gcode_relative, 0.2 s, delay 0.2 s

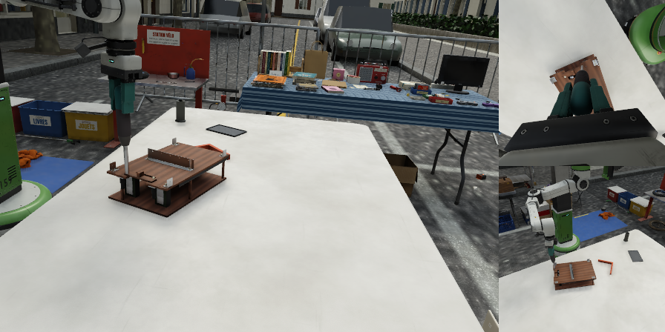R 642 -402 1020, -1 -1 -100, -85 53 1, 32. Base. Camera 1051 -1331 1266, -9 93 -36, 99 13 7

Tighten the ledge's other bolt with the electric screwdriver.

G91 G1 X-0.1 Y0.7 Z3.5 A0.0 B0.0 C0.0 S0.0
